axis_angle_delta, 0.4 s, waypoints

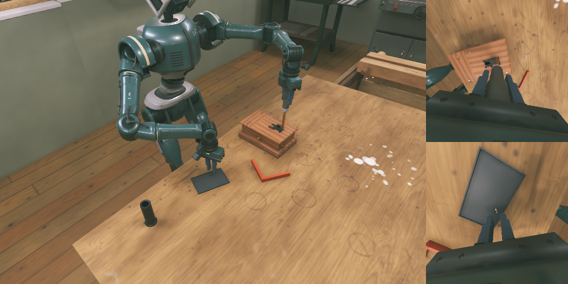R 443 -189 39, 0 0 -100, -95 -31 -1, 16. L 558 180 261, 0 0 -100, 87 -49 0, 35. Base. Camera 1065 -764 905, -55 53 -65, 72 70 -5

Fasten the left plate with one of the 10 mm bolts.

right position: 0.0 0.0 0.0
left position: 0.0 0.0 -1.1; rotation: 0.63 0.77 0.11 0.2; gripper: 0.0
base: 0.0 0.0 0.0
